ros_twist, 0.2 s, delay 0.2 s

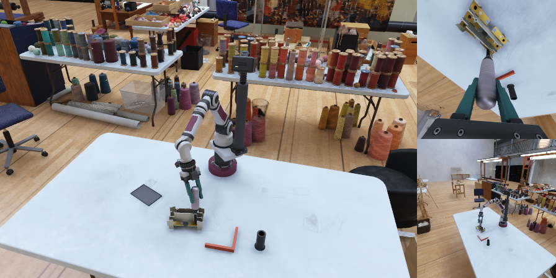R 342 343 203, -4 39 -92, -99 -12 -1, 36. Camera 774 1251 1174, -40 -73 -55, -88 48 0

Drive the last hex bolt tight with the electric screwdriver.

twist: {linear: {x: 0.015, y: -0.010, z: 0.002}, angular: {x: 0.00, y: 0.00, z: 0.00}}
gripper: {position: 0.000}
